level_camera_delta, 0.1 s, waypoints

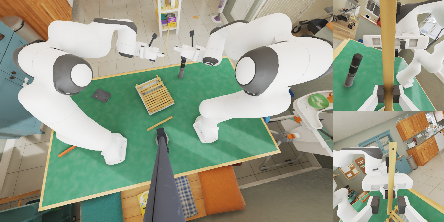R 63 508 626, -96 -13 23, 13 50 85, 30. L -26 555 618, 98 16 -13, -4 -51 -86, 14. Camera 887, 0 93 36, 100 0 0

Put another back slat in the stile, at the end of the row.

R499500500500500499500 L483525493502500519486
